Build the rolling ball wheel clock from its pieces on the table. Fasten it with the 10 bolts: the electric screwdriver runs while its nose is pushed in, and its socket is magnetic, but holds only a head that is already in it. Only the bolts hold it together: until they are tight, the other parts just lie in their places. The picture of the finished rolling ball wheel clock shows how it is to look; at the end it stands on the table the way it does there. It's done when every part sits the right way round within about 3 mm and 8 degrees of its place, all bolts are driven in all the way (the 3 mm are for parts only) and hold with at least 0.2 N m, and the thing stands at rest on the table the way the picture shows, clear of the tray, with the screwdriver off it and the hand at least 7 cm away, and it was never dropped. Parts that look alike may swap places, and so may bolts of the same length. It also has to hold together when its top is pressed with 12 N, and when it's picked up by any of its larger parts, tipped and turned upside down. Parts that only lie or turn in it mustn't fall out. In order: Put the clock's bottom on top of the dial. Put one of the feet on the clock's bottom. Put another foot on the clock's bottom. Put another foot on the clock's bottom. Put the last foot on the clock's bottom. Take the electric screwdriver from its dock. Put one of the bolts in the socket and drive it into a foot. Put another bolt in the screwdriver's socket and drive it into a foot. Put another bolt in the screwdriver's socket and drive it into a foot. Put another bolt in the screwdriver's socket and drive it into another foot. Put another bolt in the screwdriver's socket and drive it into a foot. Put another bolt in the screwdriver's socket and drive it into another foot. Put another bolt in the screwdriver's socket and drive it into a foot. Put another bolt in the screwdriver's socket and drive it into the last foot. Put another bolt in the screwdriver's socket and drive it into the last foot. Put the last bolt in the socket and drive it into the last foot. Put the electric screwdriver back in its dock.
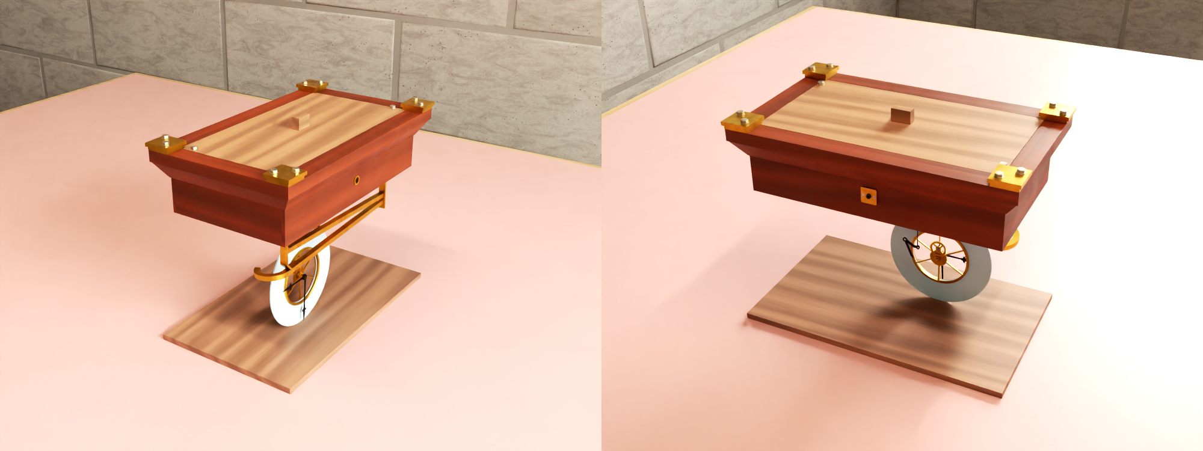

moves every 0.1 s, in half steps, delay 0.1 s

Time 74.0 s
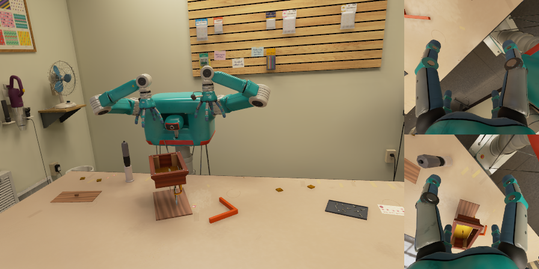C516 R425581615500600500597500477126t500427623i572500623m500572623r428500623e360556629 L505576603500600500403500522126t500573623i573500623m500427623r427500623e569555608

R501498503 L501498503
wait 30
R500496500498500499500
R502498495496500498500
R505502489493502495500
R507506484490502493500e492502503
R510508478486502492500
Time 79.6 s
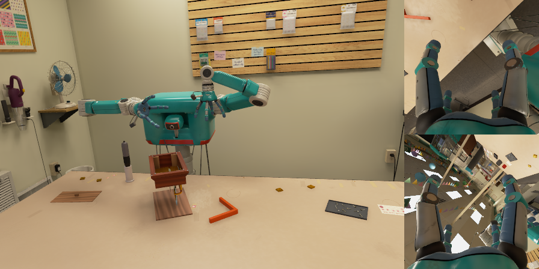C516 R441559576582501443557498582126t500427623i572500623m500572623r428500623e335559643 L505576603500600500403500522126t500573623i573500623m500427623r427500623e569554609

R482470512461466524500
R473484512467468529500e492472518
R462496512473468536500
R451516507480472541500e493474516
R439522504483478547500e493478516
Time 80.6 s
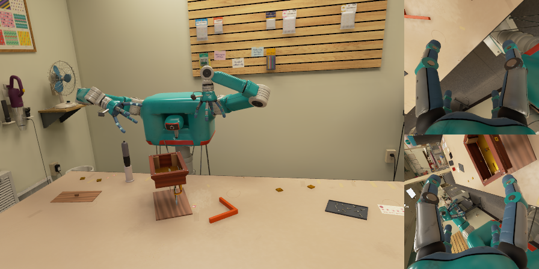C516 R406569578577560478493543590126t500427623i572500623m500572623r428500623e331544654 L504576603500600500403500522126t500573623i573500623m500427623r427500623e569555608

R377524507513506554500
R373518510517510551500e498484514
R373508516518514547500
R381502522518516543500
R388494527517518540500e496488514
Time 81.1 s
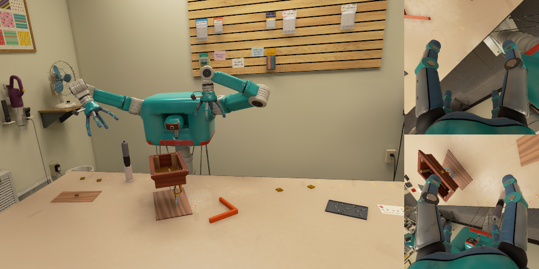C516 R370575581539590483487523596126t500427623i572500623m500572623r428500623e330539659 L505576603500600500403500522126t500573623i573500623m500427623r427500623e569555608

R396490528517518536500
R406488530517520531500
R418484532517518527500
R430482530516516523500e498496505
R441484529513516519500
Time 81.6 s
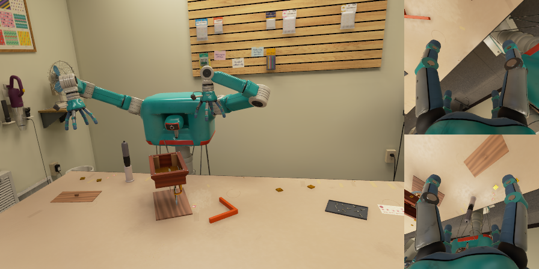C516 R344572589510599494501506600126t500427623i572500623m500572623r428500623e329537662 L505576603500600500403500522126t500573623i573500623m500427623r427500623e569555608

R454486525509514515500
R467488520508510512500
R478488514505506509500
R488492508503504503500
R496496505502502501500
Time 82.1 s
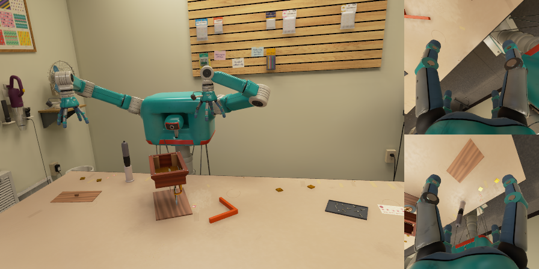C516 R335570594500600500510500600126t500427623i572500623m500572623r428500623e329536663 L505576603500600500403500522126t500573623i573500623m500427623r427500623e569555608

hold
hold
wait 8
Ri501500499r499500499
Ri507500497r493500497
Ri512500494r488500494
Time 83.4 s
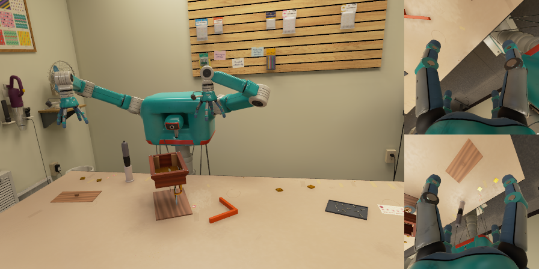C516 R335571594500600500510500600126t500427623i573500623m500572623r427500623e329536663 L505576603500600500403500522126t500573623i573500623m500427623r427500623e569555608

Ri519500489r481500489
hold
Ri511500492r489500492
Ri508500494r492500494
hold
